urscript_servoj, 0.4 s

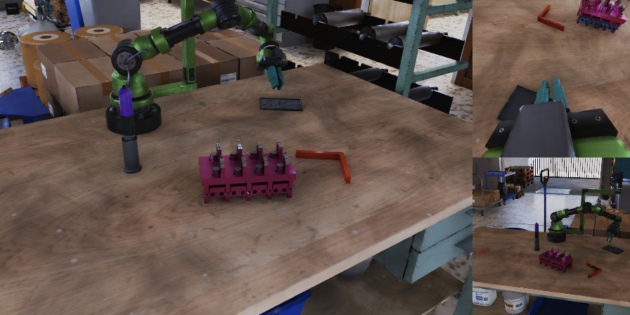R joints -61 64 55 79 -140 142 69, 143 452 93, 75 -28 -59, -13 -95 29, 11. Camera 1270 -463 631, -72 49 -49, 55 84 2
servoj([-1.0688, 1.1153, 0.9541, 1.3714, -2.4388, 2.4750, 1.2019])
rq_move(225)

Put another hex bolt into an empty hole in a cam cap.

servoj([-1.0594, 1.2603, 1.1362, 1.2486, -2.4679, 2.4040, 1.5341])
